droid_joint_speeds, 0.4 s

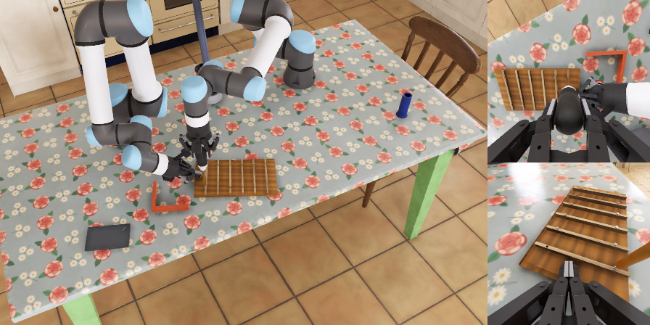R joints -22 11 146 135 43 62, 429 -235 792, 6 77 -63, 100 -7 1, 0. L joints 46 41 53 95 90 22, 501 -228 971, 1 -1 -100, -40 -92 0, 36. Camera 1603 -565 2151, -62 28 -73, 42 91 -1

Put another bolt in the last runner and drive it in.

[0.00, 0.00, 0.00, 0.00, 0.00, 0.00, 1.00, 0.00, 0.00, 0.03, 0.03, 0.00, 0.00, 0.68]
